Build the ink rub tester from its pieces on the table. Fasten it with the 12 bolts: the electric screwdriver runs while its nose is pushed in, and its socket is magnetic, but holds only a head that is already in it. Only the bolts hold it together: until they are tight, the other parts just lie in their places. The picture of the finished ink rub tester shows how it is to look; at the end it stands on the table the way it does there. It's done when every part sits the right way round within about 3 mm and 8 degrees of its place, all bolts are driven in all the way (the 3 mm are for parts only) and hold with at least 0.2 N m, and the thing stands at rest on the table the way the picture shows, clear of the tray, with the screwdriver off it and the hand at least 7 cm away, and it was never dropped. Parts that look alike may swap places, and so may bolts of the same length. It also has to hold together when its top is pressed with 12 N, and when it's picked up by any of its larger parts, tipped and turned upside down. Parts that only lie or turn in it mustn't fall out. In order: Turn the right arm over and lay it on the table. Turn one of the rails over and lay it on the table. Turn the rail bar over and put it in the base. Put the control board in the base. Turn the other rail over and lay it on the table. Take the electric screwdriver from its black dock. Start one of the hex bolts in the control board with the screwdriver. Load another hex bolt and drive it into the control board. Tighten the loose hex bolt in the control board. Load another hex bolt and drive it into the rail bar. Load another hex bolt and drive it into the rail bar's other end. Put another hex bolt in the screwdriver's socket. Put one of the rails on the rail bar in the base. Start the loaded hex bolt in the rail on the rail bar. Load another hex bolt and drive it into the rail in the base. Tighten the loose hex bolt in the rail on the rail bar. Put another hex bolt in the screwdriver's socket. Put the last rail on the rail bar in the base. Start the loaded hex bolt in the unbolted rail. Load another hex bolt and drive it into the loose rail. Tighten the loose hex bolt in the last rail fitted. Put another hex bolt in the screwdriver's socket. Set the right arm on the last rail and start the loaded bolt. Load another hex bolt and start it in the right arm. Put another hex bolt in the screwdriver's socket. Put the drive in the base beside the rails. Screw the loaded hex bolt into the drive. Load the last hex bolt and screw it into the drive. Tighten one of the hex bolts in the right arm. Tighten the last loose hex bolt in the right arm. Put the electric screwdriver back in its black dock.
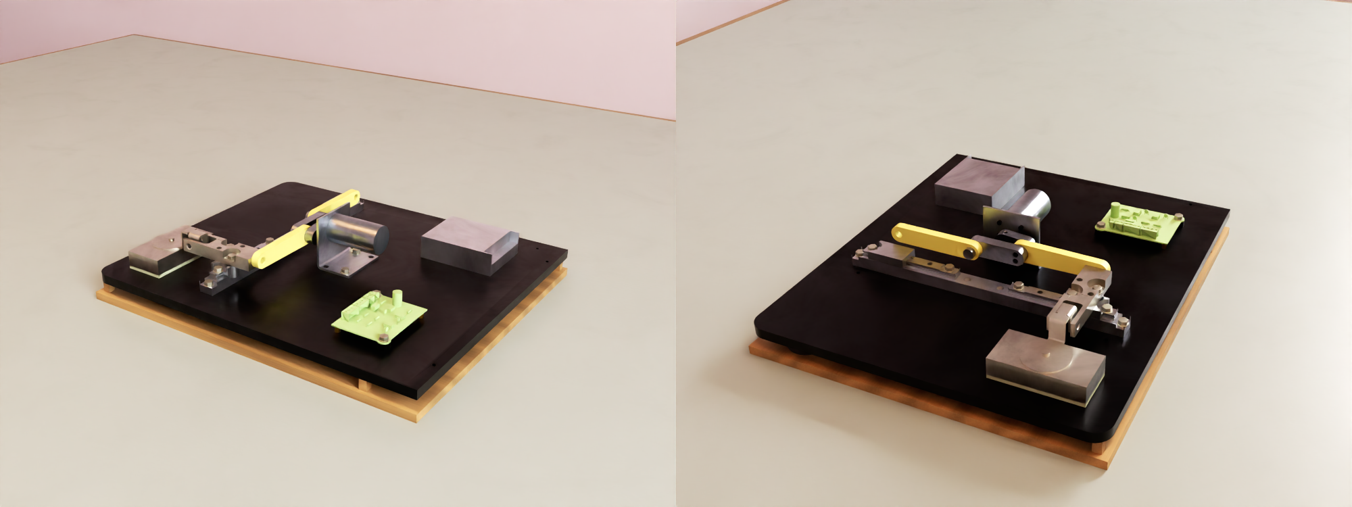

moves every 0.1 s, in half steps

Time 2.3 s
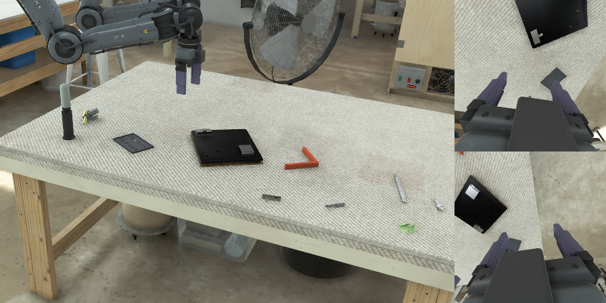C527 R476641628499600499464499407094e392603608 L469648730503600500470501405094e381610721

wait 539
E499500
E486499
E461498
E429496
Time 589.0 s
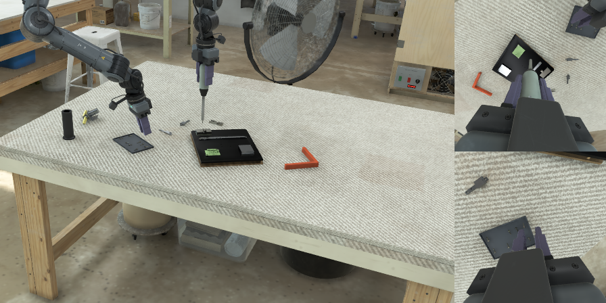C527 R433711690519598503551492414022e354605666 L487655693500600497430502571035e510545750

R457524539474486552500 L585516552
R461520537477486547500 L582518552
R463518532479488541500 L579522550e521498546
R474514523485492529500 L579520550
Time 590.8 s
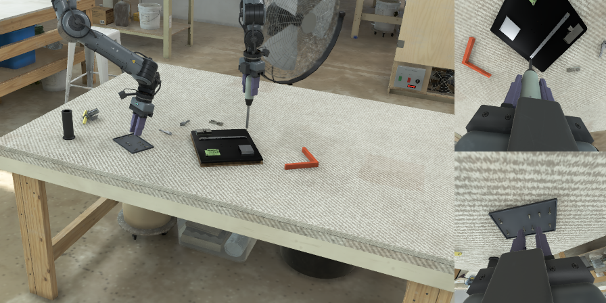C527 R421716699478595480563498423024e376609685 L528671719500600497430502571035e518551770

hold
hold
hold
hold
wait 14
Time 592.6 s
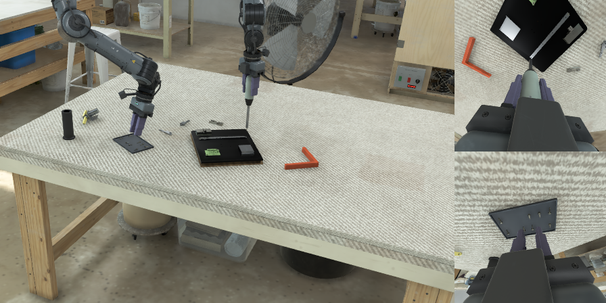C527 R421716699478595480563498423024e376609685 L528671719500600497430502571035e518551770

hold
hold
hold
hold
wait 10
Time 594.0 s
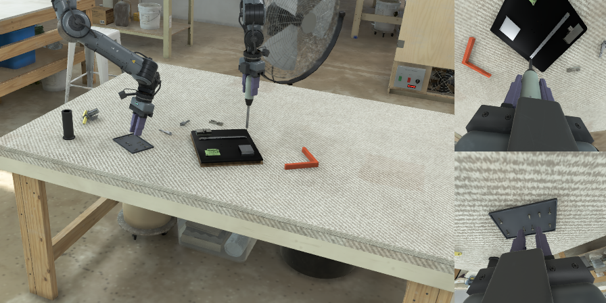C527 R421716699478595480563498423024e376609685 L528671719500600497430502571035e518551770

hold
hold
hold
hold
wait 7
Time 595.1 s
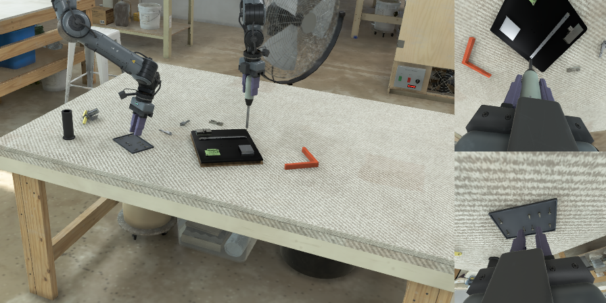C527 R421716699478595480563498423024e376609685 L528671719500600497430502571035e518551770

hold
hold
hold
hold
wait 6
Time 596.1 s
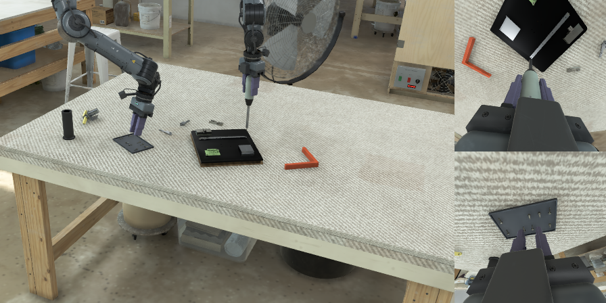C527 R421716699478595480563498423024e376609685 L528671719500600497430502571035e518551770

hold
hold
hold
hold
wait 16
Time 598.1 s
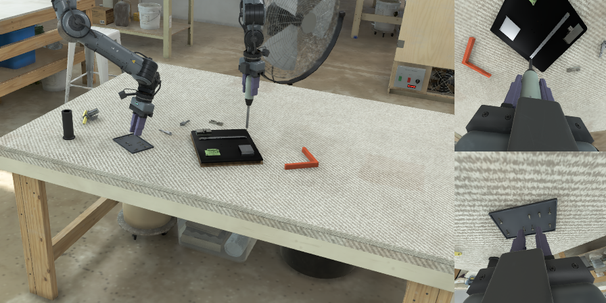C527 R421716699478595480563498423024e376609685 L528671719500600497430502571035e518551770

hold
hold
hold
hold
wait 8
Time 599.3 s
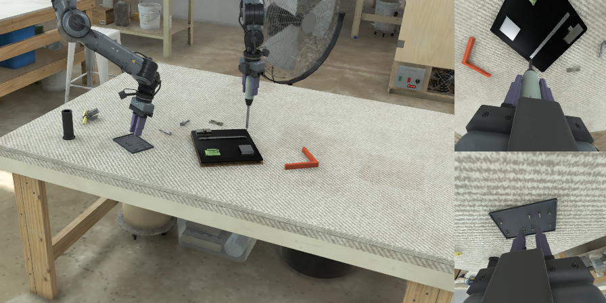C527 R421716699478595480563498423024e376609685 L528671719500600497430502571035e518551770

hold
hold
hold
hold
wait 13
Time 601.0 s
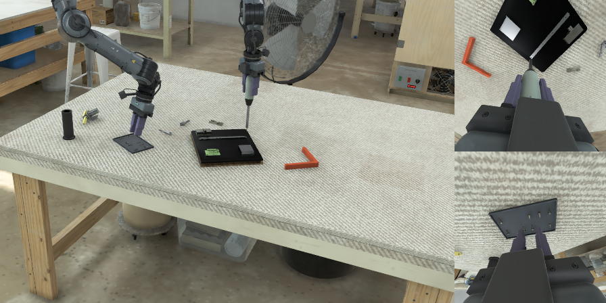C527 R421716699478595480563498423024e376609685 L528671719500600497430502571035e518551770

hold
hold
hold
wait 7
R500504500500500500494 L500500500
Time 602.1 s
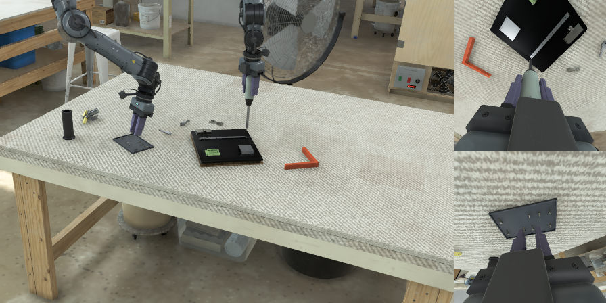C527 R421716699478595480563498423024e376609685 L528671719500600497430502571035e518551770

R501514499 L500508500
R503524500500500500485 L499516501
R503530500 L500524503
R500530500501498499500 L500524503
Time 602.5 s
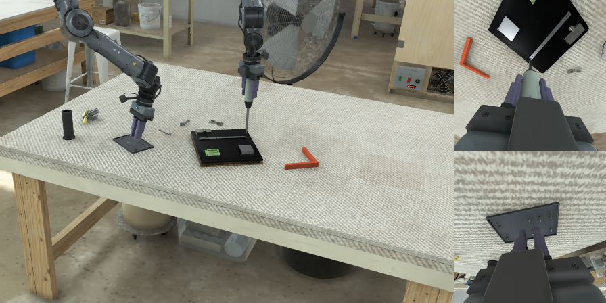C527 R421721699478595480563499423011e378609687 L528675719500600497430502571035e517553769

R501522499 L501516501
R501514499 L501508499
R503506500500500500500
L500498500
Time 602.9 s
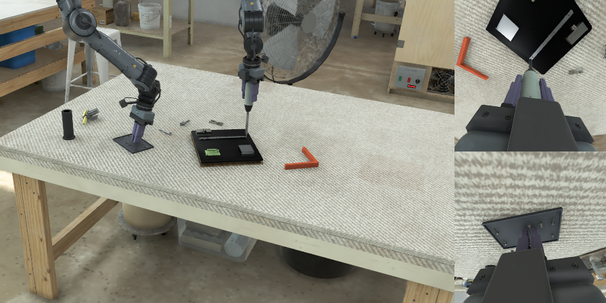C527 R421725699478596480564499423008e379609689 L528678719500600497430502571035e516555768

L500498500
hold
hold
hold
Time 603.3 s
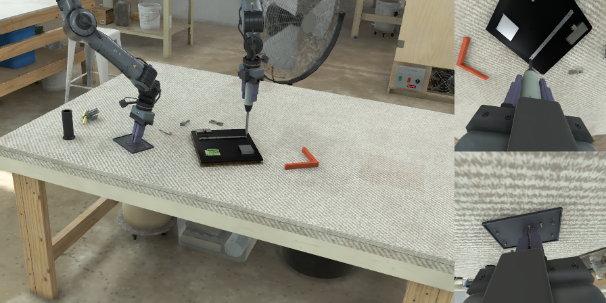C527 R421725699478596480564499423008e379609689 L528678719500600497430502571035e516555769

hold
hold
R500502500 L500498500
R501504501 L500500500
R501504501 L500502500
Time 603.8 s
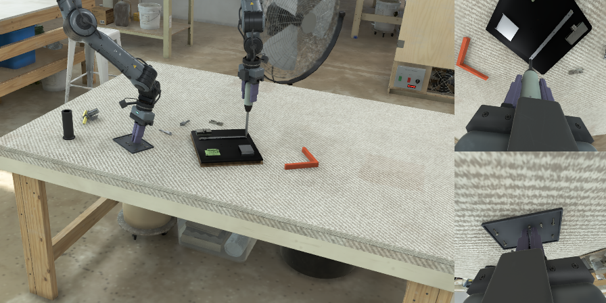C527 R421725699478596480564499423008e380609689 L528678719500600497430502571035e516556769

R501504501 L499502501
R500506500 L500504500
R500506500 L500504500
L500502500
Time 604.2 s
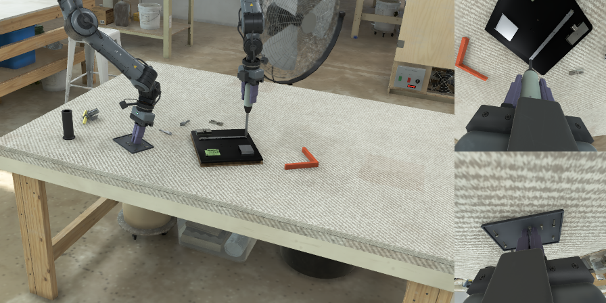C527 R421726699478596480564499423008e380609690 L527679719500600497430502571035e516556768

hold
hold
R501502499500500500492
hold
hold
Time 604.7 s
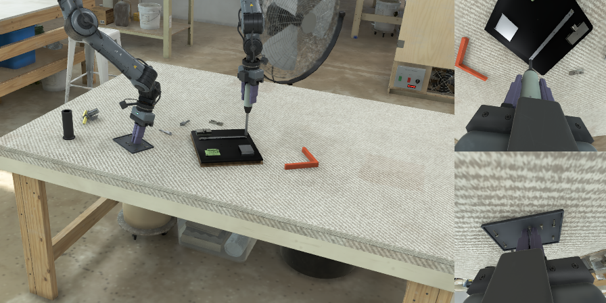C527 R421726699478596480564499423008e380609690 L527680719500600497430502571035e516557768

hold
hold
hold
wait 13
L503500500
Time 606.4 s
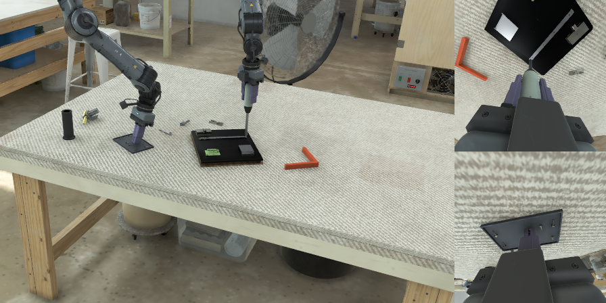C527 R421726699478596480564499423002e380609690 L528679719500600497430502571035e516557768

L503502500
L500502500
L500502500
hold
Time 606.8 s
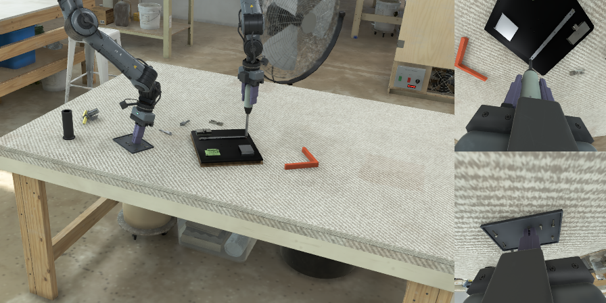C527 R421726699478596480564499423002e380609690 L528680719500600497430502571035e515557768

L499500499
hold
hold
hold
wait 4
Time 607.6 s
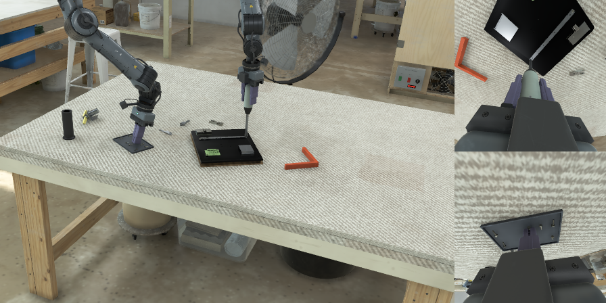C527 R421726699478596480564499423002e380609690 L528680719500600497430502571035e515557768

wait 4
L500500500
L501502499
L501506499
hold
L500506500
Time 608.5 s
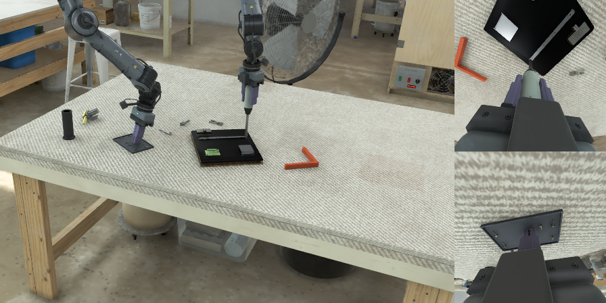C527 R421726699478596480564499423002e380609690 L528681719499600497430501571035e515558767

L499506501
L499508501
L499506501
hold
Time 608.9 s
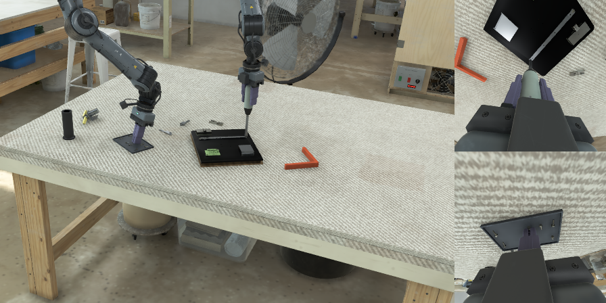C527 R421726699478596480564499423002e380609690 L528681719499600497430501571035e515558767

hold
hold
L500506503
L499506504
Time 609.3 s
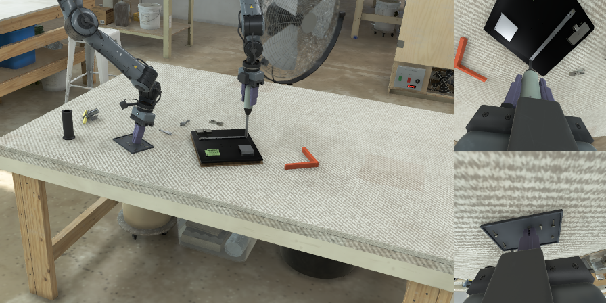C527 R421726699478596480564499423002e380609690 L528681719499600497430502571035e515558767

hold
L499506501
hold
L497506500
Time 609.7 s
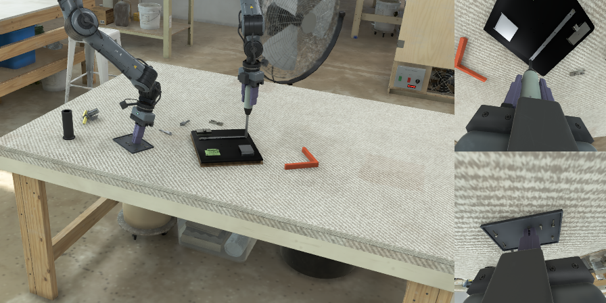C527 R421726699478596480564499423002e380609690 L528681719499600497430502571035e515558767

hold
hold
hold
hold
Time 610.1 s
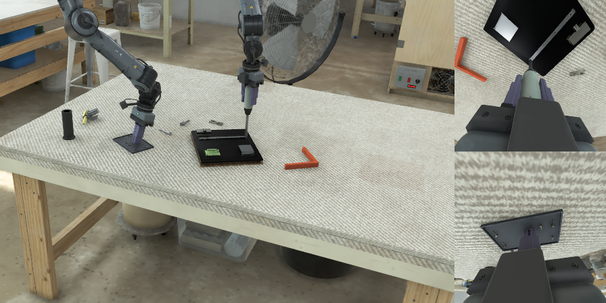C527 R421726699478596480564499423002e380609690 L528681719500600497430502571035e515558767

hold
hold
hold
hold
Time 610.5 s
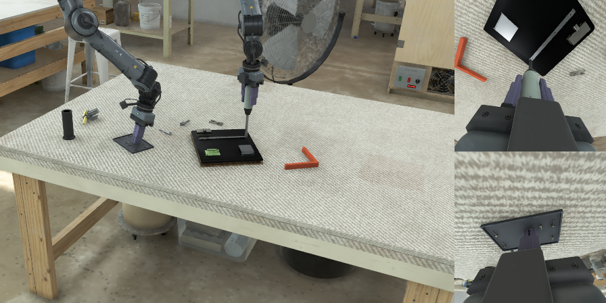C527 R421726699478596480564499423002e380609690 L528681719500600497430502571035e515558767

hold
hold
hold
hold
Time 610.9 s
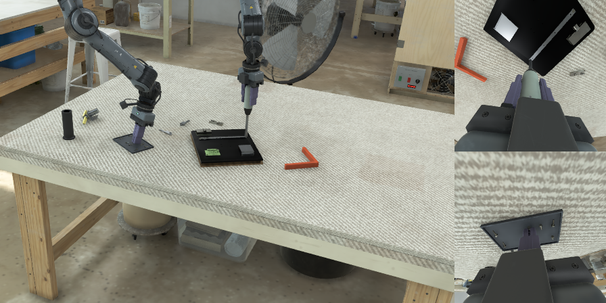C527 R421726699478596480564499423002e380609690 L528681719500600497430502571035e515558767

hold
R499498501 L499506501
R500486503 L499508501
R500472500501500499500
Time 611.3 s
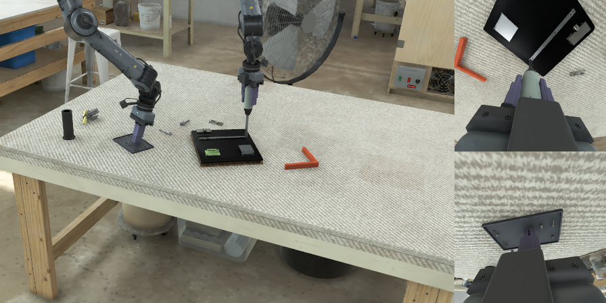C527 R422725699478596480564499423002e380609689 L528682719499600497430502571035e515558767

R501462496501502496500
R505462486504506490500 L497508503
R509474475507510480500
R511486464508512473500
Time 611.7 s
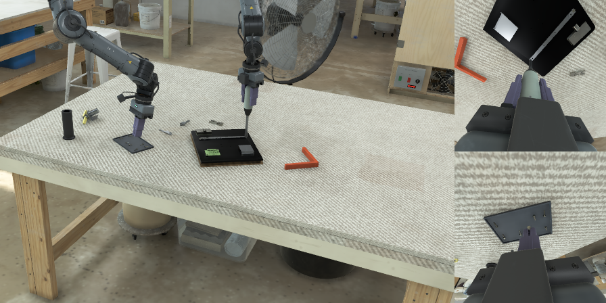C527 R423718697484597483561496421002e371609680 L528682719500600497430502571035e515558768

R512492463510514471500
R516490461511514470500 L499508501
R519488458511514467500e446482443
R518488457511514467500
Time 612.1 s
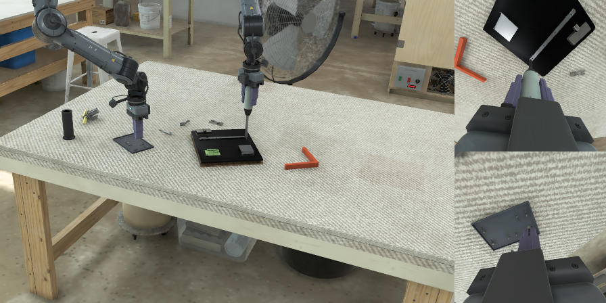C527 R427715688507599491550489414002e359606668 L528682719499600497430502571035e515559767

R518488459513514468500
R518486459511514470500 L499508501
R516488458510516468500
R515488457511516467500 L499508501e497514506
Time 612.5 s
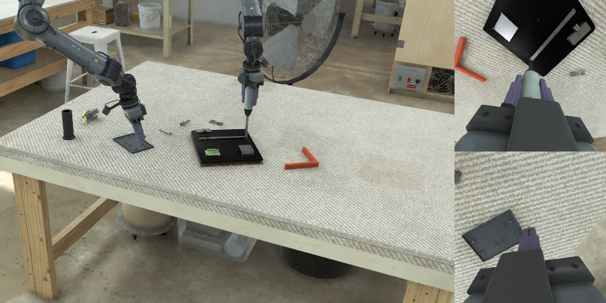C527 R432713679530595498536486408002e347602661 L528682719499600497430502571035e515559767

R512488457510514468500
R515486457510514468500
R515486460510514468500 L500508503
R513488458510514468500
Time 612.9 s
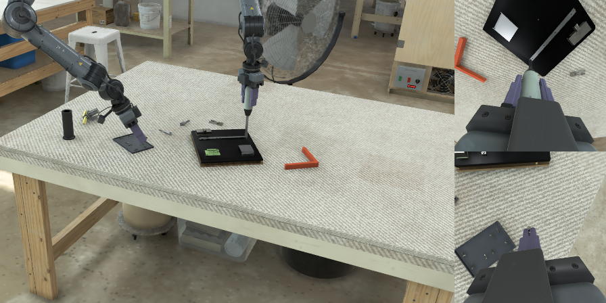C527 R436710670552586500523487404002e339600660 L528682719499600497430502571035e515560768

R516486455510514468500 L499508501
R515486457511514470500
R515486454511516470500
R515486457511516467500
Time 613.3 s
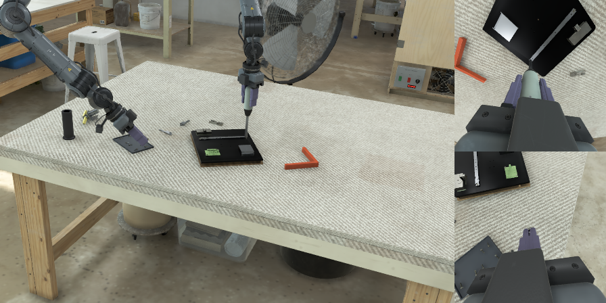C527 R440706660570571500509491401002e335601662 L528682719499600497430502571035e515560768

R516486458511514467500
R512488460510514471500
R511486461509514473500
R508490470507512477500
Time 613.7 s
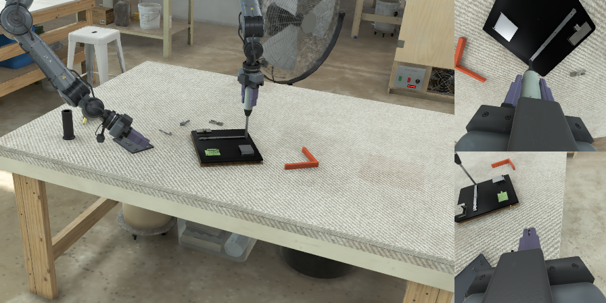C527 R444703651585553496497498400002e335604666 L528682719499600497430502571035e514560768

R506492478505508483500
R504496487504504490500
R500500494
hold
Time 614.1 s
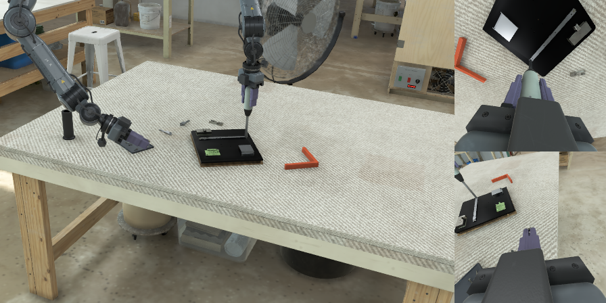C527 R445702647589546495493501400002e337606668 L528682719499600497430502571035e515560768

hold
hold
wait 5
L499500501
L499490501
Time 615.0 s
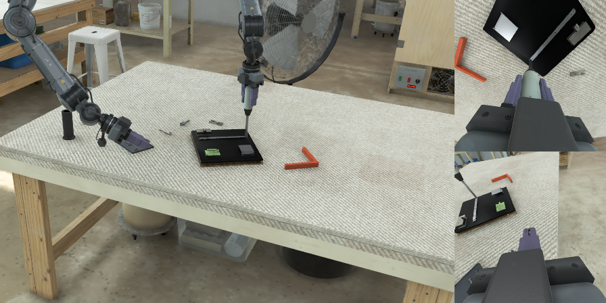C527 R445702647589546494493501400002e337606668 L528682719500600497430502571035e515560768

L499484501
L500476500
L501462499
L500454500
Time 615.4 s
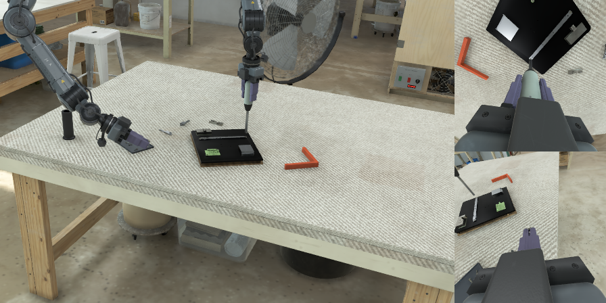C527 R445702647589546494493501400002e336606668 L527676719500600497430502571035e517557770

L500456500
L501468499
L500482497
hold
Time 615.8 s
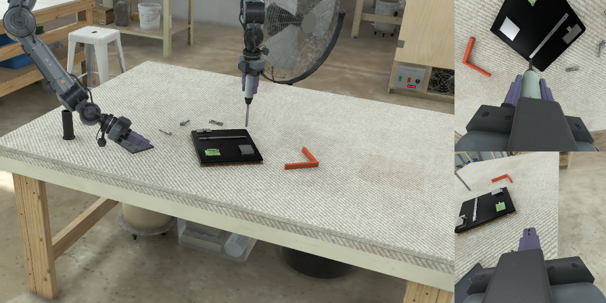C527 R445702647589546494493501400002e337606668 L527670719500600497430502571035e518552773

hold
hold
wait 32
R506500505 L501492501
R512500514 L501482501
